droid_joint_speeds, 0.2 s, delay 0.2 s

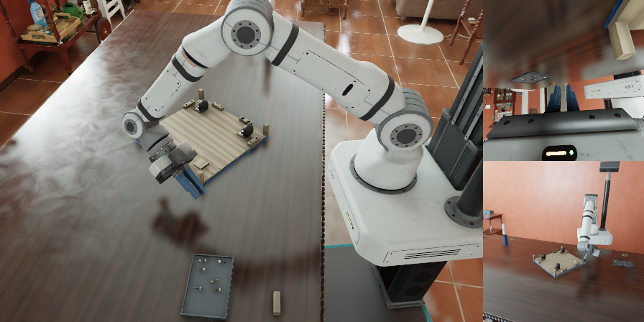R joints 12 54 86 27 91 20, 527 3 79, -58 59 -56, -71 -71 0, 10. Torso joints 455. Base. Camera 486 645 776, -7 -73 -68, -99 10 0

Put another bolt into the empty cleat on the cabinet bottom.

[-0.47, 0.12, -0.20, -0.14, 0.22, -0.11, 0.91, 0.000, 0.000, 0.000, 0.00]
